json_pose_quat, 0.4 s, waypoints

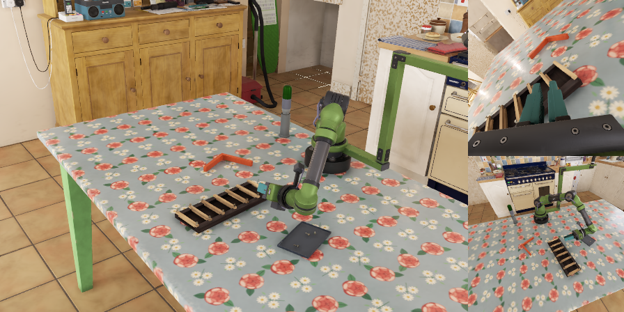R 392 111 68, -12 -95 -29, -90 23 -37, 13. Camera 1245 1129 814, -53 -73 -43, -82 58 2
{"arm": {"position": [0.392, 0.111, 0.068], "rotation": [0.359, 0.401, -0.696, 0.474], "gripper": 0.013}}

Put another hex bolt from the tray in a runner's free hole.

{"arm": {"position": [0.397, 0.144, 0.078], "rotation": [0.219, 0.243, -0.801, 0.501]}}
